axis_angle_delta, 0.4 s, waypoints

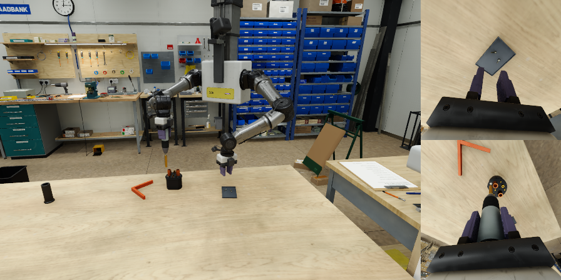R 614 -38 310, 1 -1 -100, -99 -16 -1, 37. L 498 265 126, -4 -7 -100, -87 50 0, 28. Base. Camera 1534 801 689, -81 -49 -32, -52 86 -1

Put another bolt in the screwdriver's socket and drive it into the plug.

right position: 0.0 0.0 0.1; gripper: 0.0
left position: -0.8 3.6 -6.6; rotation: 0.67 -0.46 -0.58 16.5; gripper: 2.8
